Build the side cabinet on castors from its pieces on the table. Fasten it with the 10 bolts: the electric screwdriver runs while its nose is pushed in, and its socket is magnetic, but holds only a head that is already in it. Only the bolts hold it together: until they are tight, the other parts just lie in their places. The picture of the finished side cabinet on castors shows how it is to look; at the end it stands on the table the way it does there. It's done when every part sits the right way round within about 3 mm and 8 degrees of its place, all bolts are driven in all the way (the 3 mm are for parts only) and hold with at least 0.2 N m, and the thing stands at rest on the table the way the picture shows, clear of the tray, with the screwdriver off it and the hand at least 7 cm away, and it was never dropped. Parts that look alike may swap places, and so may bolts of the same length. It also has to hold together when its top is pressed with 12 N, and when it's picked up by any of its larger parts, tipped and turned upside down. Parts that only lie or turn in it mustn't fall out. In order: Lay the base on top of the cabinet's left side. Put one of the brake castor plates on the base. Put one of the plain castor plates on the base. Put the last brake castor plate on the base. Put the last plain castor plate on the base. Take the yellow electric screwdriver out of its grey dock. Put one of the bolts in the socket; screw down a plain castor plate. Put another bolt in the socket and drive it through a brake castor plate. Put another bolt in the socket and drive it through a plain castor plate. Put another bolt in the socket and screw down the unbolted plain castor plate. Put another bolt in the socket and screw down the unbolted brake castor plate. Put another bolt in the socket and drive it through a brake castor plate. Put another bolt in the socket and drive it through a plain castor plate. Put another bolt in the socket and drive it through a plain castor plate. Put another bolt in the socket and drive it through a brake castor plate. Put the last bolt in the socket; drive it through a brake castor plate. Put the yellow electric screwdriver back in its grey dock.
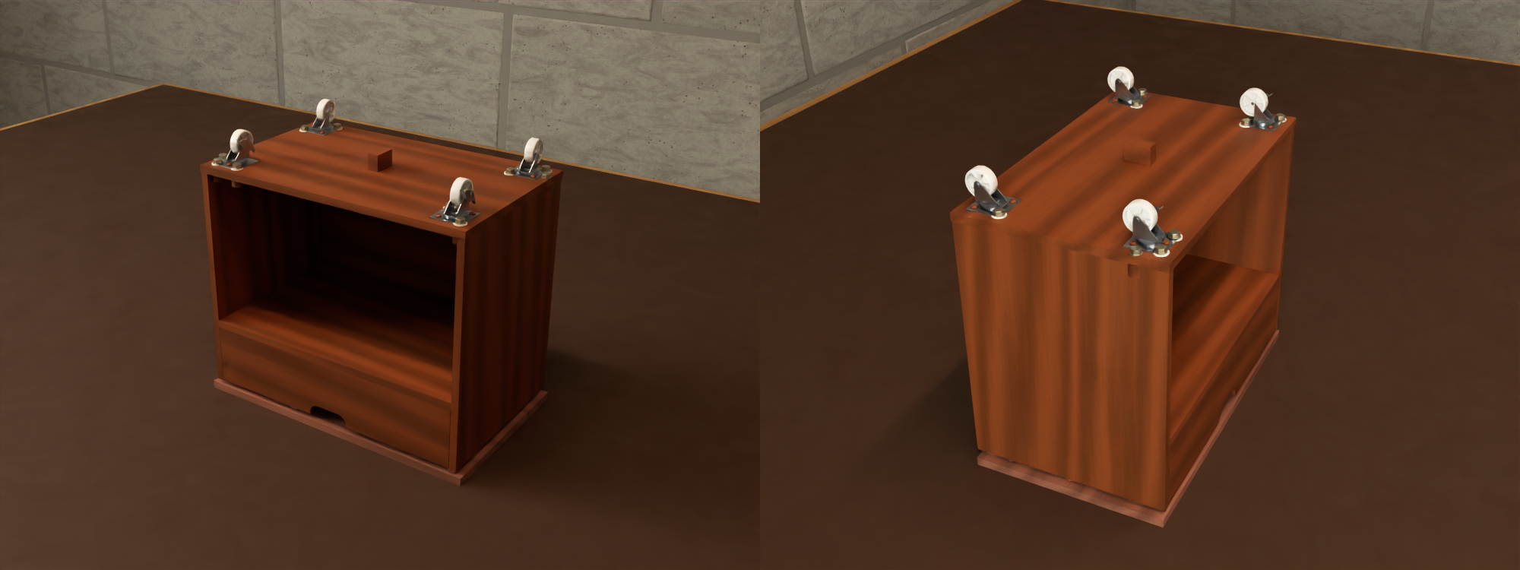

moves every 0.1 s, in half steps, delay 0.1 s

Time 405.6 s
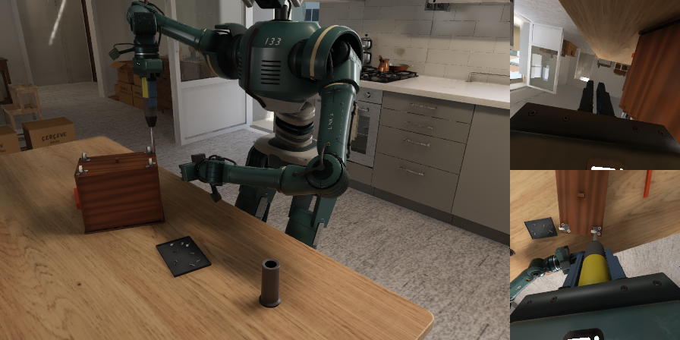C523 R424566521499600497442502582037e404505595 L446615525448526581416501446008e540589446

hold
R498502499
hold
R500500500
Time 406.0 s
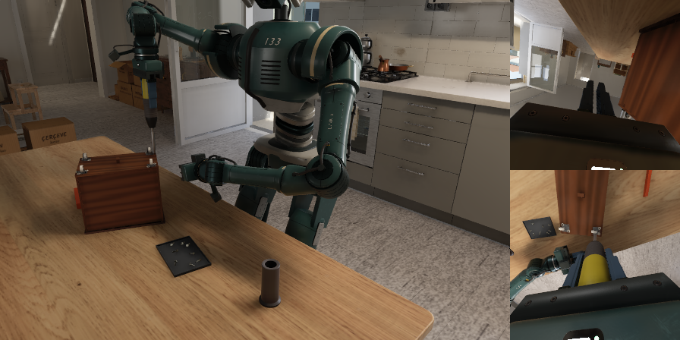C523 R423567521499600498442501582037e403506594 L446615525448526581416501446008e540589446

hold
hold
hold
hold
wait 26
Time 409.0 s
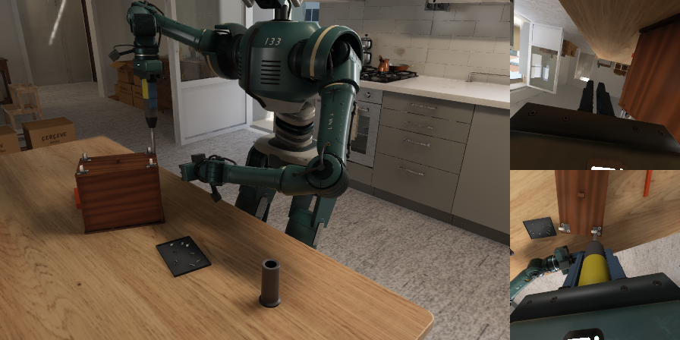C523 R424567521499600498442501582037e403506595 L446615525448526581416501446008e540589446

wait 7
R499498497
R499498497503498499500
R499496497501496498500
R499496497501494498500
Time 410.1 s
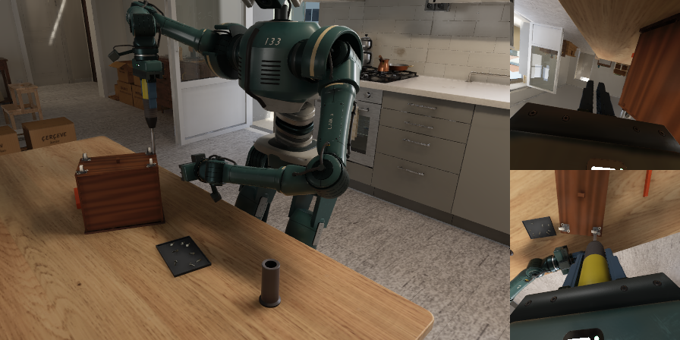C523 R423567521499600498442501581037e403506594 L446615525448526581416501446008e540589446

R498496499
R497496501
hold
R500496500
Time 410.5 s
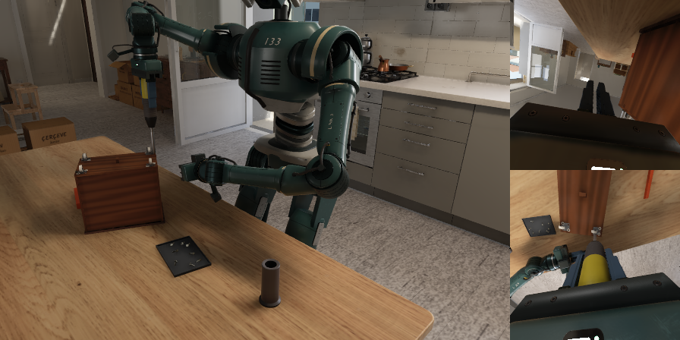C523 R423566521500600498440502580037e403506594 L446615524448526581416501446008e540589446

hold
hold
hold
hold
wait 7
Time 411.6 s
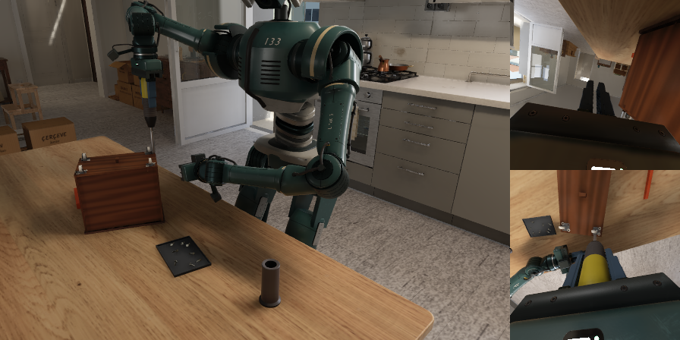C523 R423566521500600498440502580037e403506594 L446615525448526581416501446008e540589446

hold
hold
hold
hold
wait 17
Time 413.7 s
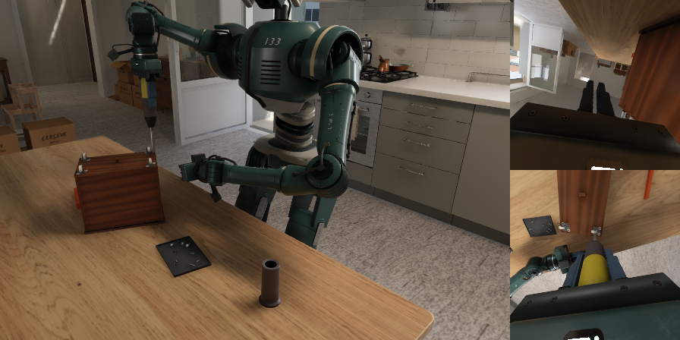C523 R423566521500600498440502580037e403506594 L446615524448526581416501446008e540589446

R500496500502500501500
hold
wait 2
R499498502
R499500502
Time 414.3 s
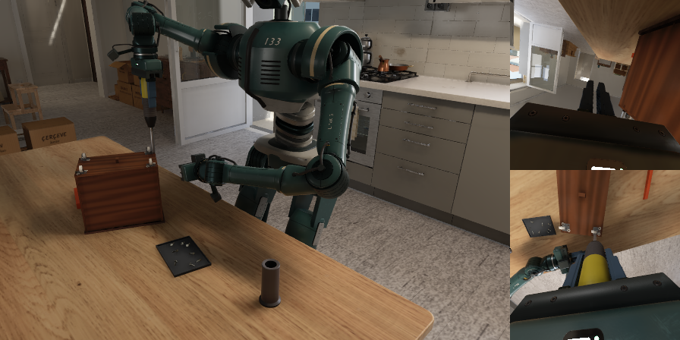C523 R423566521499600498440501580037e403506594 L446615525448526581416501446008e540589446

R502500501
hold
R501502498
R501502498
